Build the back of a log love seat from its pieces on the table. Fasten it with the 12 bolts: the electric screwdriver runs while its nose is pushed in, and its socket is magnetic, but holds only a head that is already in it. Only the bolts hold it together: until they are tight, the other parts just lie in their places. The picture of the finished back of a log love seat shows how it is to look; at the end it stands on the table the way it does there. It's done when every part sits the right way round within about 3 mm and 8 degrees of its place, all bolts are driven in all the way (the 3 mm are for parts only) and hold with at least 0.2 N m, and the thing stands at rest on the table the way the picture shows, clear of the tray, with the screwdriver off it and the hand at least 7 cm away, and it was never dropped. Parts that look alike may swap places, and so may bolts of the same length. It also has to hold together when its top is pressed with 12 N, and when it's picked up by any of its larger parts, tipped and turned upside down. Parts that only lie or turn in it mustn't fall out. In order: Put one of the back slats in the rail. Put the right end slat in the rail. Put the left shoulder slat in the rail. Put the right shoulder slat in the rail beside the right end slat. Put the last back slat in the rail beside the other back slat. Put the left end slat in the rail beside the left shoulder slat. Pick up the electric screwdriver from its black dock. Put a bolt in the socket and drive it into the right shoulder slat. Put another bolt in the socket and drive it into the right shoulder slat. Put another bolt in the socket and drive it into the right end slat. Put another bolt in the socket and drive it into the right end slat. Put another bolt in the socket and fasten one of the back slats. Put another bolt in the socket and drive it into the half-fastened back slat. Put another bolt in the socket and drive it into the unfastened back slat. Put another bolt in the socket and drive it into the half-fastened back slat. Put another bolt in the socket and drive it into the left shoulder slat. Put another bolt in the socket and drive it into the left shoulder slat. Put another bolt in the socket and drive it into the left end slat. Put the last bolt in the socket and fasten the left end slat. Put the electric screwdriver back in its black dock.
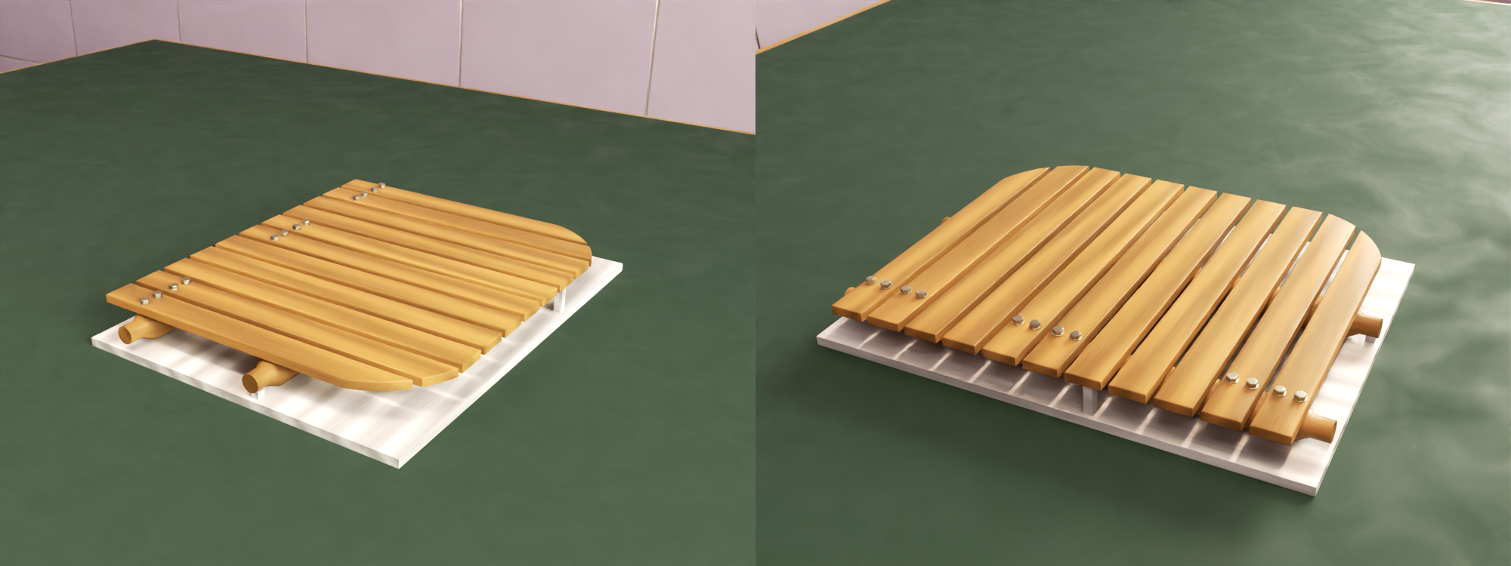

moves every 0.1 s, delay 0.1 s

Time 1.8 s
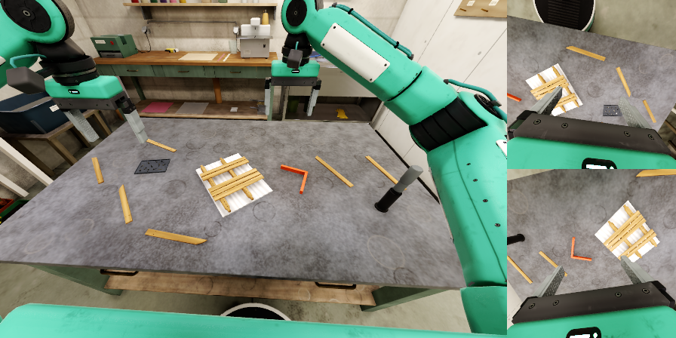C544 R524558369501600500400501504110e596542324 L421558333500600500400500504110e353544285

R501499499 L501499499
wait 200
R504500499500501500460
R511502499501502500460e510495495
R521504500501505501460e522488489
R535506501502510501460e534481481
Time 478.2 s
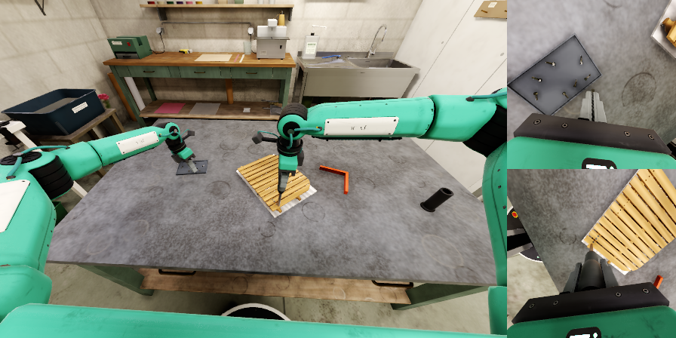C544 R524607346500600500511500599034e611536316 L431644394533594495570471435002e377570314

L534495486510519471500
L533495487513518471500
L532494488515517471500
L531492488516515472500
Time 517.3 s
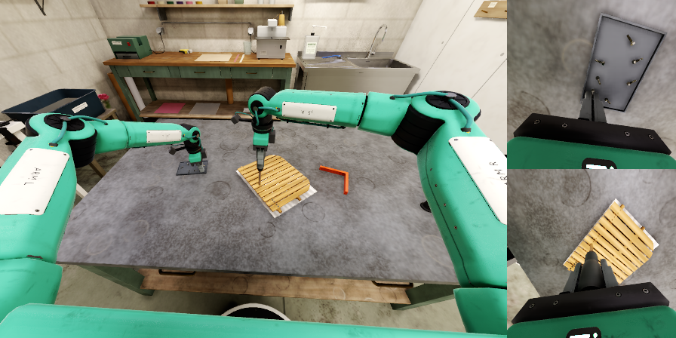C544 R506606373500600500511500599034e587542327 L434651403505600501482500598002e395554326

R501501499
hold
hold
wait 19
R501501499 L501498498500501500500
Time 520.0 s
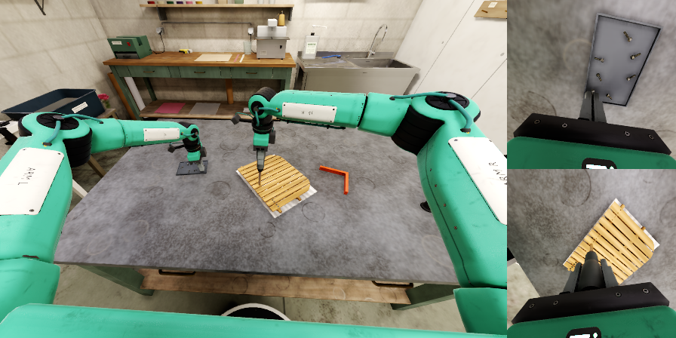C544 R506607373500600500511500599034e587543327 L436648401509600499493501600002e394554325

R500504499 L517493486501539483500
L517494487504542481500
L516495487506542479500
R501503499 L516495488509541478500
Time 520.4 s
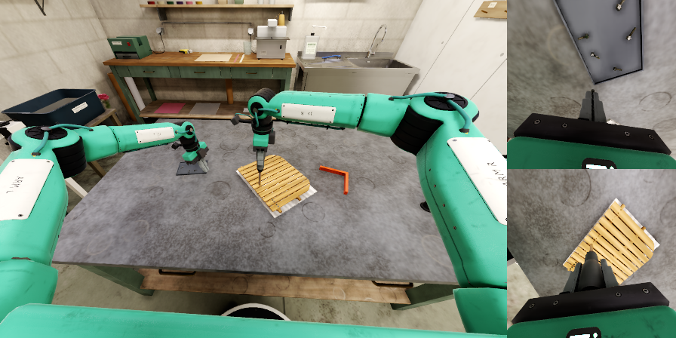C544 R506607373500600500511500599034e587543327 L443645396531595491548493587002e388559322

L517495489513540477500
L516495489516538476500
L515496489519537475500
L515496490522535475500
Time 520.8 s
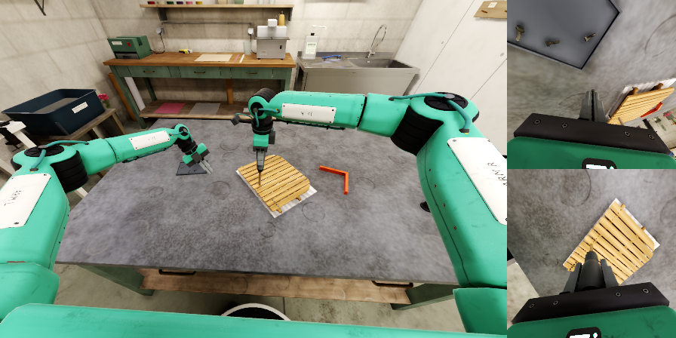C544 R506607373500600500511500599034e587543327 L450643392554583484579457543002e384569319

L515496491525533474500
R501503498 L515496491528530474500
L514496490530527475500
L514495490533525475500e495525489
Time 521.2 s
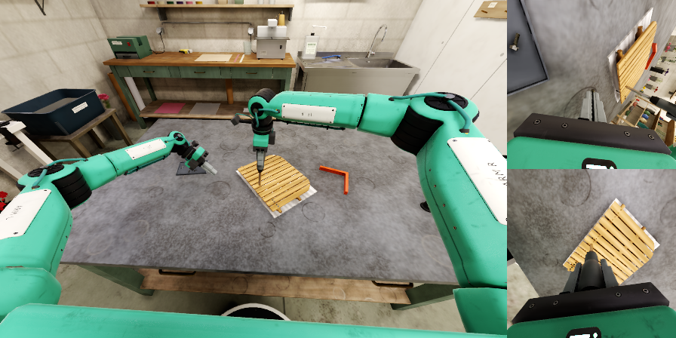C544 R506607373500600500511499599034e587543327 L456642388573566482564425484002e381581315

R501503499 L514495491535522476500
L515495491536520476500
L514495491538517477500
R501504499 L515495490540514478500
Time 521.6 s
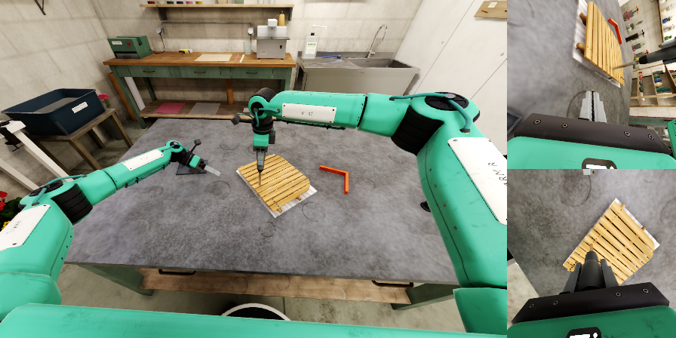C544 R506607373500600500511500599034e587543327 L462639385588546486524432431002e378591309

L515495489541511479500
L515495490537508482500
L514496490533505486500
L513496491525503490500
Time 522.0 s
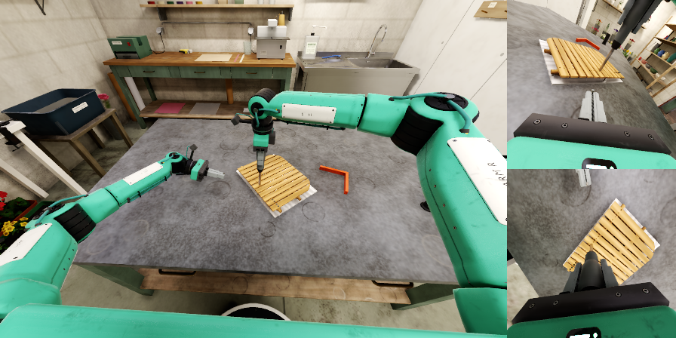C544 R506607373500600500511500599034e587543327 L468638381596527493499478403002e377604302

L510497493517501493500
R501504499 L507497495509500496500
hold
R500503499 L501499499
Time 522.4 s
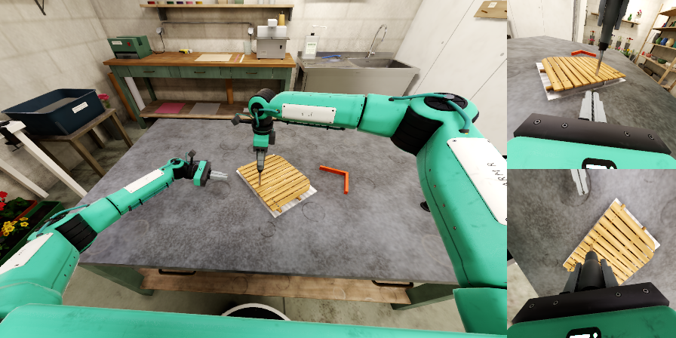C544 R506608373500600500511500599034e587543327 L471637378598519497497500400002e377610297

R500503499
hold
R501504499
hold
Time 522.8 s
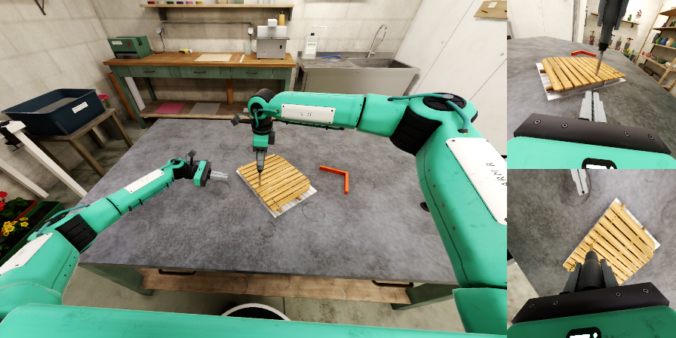C544 R506608373500600500511500599034e587543327 L471637378598519497497500400002e377610297

hold
hold
hold
hold
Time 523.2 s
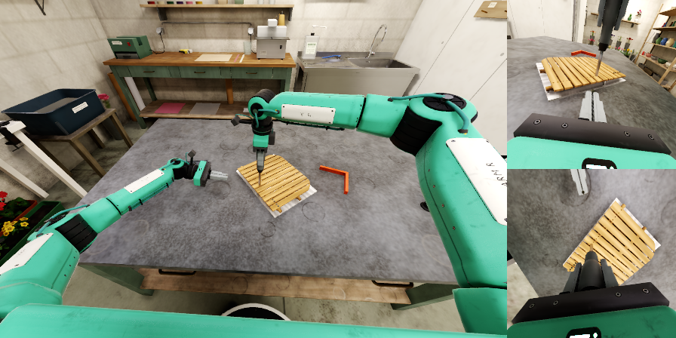C544 R506608373500600500511500599034e587543327 L471637378598519497497499400002e377610297

hold
hold
hold
R500504498
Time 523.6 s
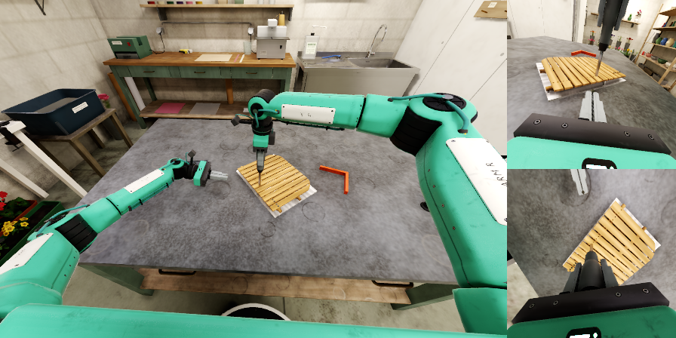C544 R506608373500600500511500599034e587544327 L471637378598519497497499400002e377610297

hold
hold
R501503499
hold
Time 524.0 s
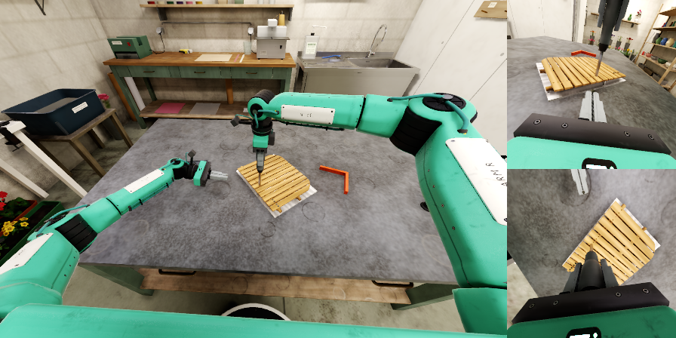C544 R506608373501600501511499599034e587544327 L471637378598519497497499400002e377610297

hold
hold
hold
hold
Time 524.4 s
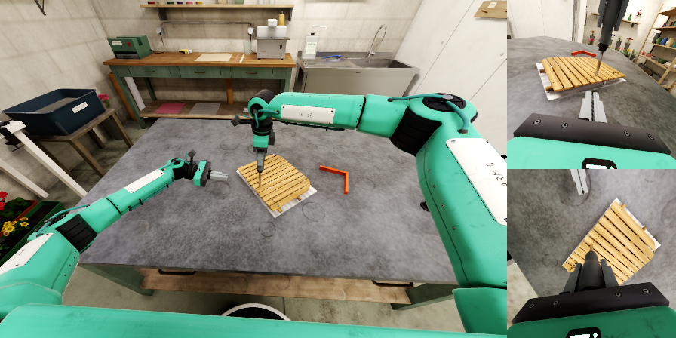C544 R506608373500600500511500599034e587544327 L471637378598519497497499400002e377610297

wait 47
R500500499
R500497499499500500500
R498498502498500499500
R496500505495500497500
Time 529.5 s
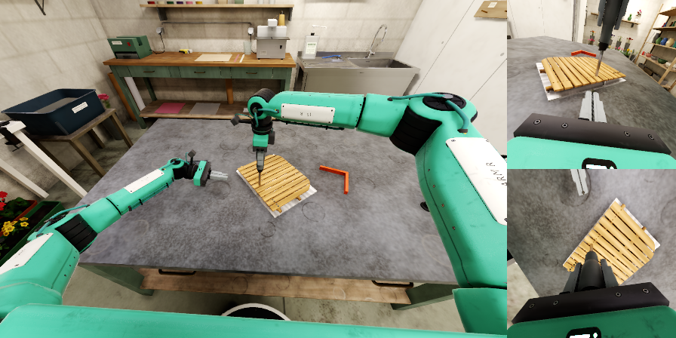C544 R506607373501600500511500599034e587543327 L471637378598519497497499400002e377610297

R494501509492500495500
R492502512490500493500
R491503514489500492500
R491504515488500492500
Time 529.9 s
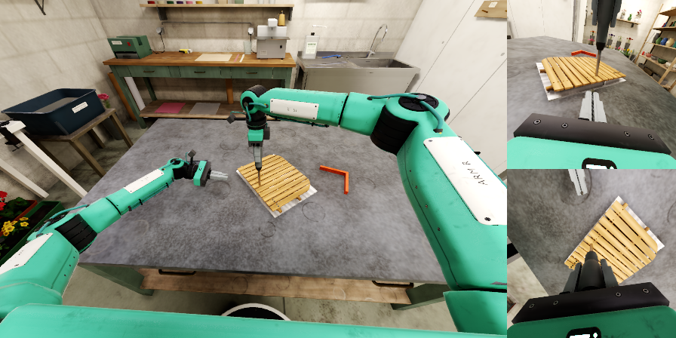C544 R504607377508599488511511599034e575545329 L471637378598519497497499400002e377610297

R491505514489500493500
R492505512491500493500
R494504509493500495500
R496502506495500496500
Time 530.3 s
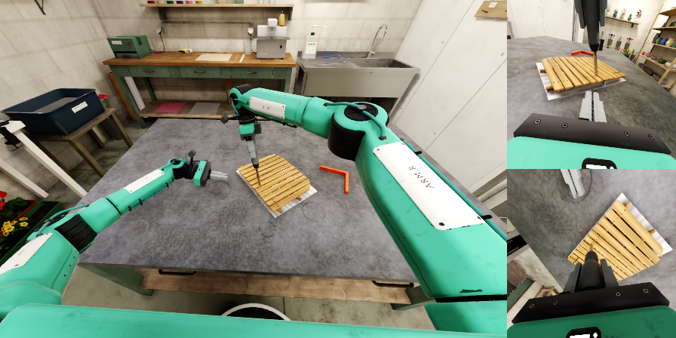C544 R500609383520594471514527595034e552550330 L471637378598519497497499400002e377610297

R498499502498500499500
R500494500500500500500
R501486499
R500478498500498501500
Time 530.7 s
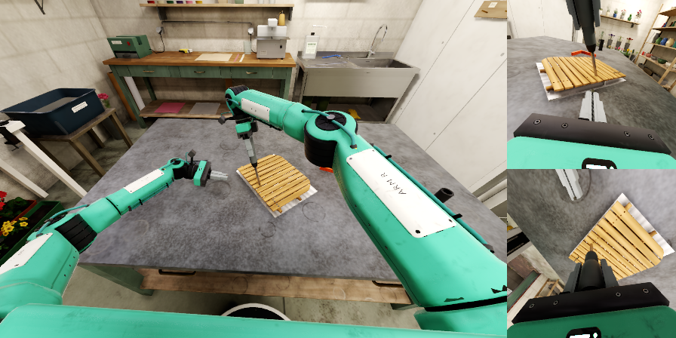C544 R498609385523591467515531594034e541553328 L471637378598519497497499400002e377610297

R495471497500489506500
R491468496500478511500
R487472496501468514500
R483479495501462516500
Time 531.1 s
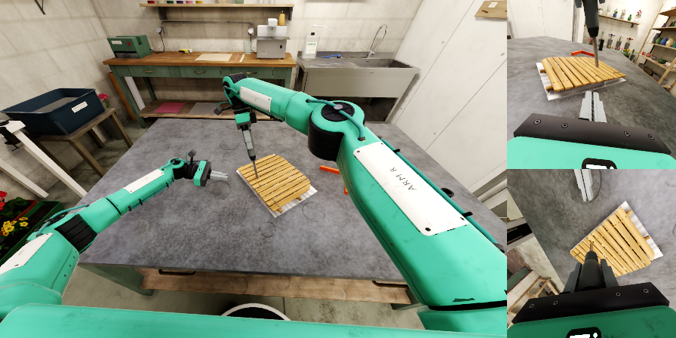C544 R496599385521593470497531595034e543547328 L471637378598519497497499400002e377610297

R480484494501459516500
R479487495503458515500
R477489496504458514500
R476491496505457513500
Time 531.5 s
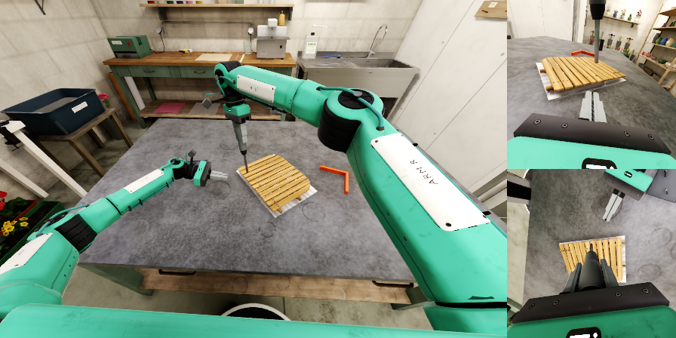C544 R487592384513598483439521576034e548542328 L471637378598519497497499400002e377610297

R475493495505458511500e497496499
R475494494506461508500
R475498494506467506500
R479502495505476505500
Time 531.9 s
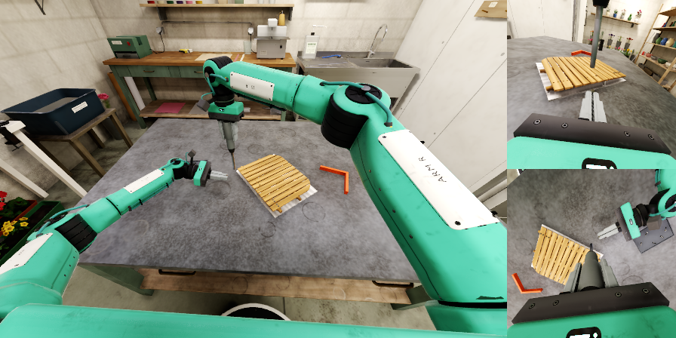C544 R476590382504600495404505527034e549540328 L471637378598519497497499400002e377610297

R488507496503487503500
R497508497501495501500
R501505498
hold
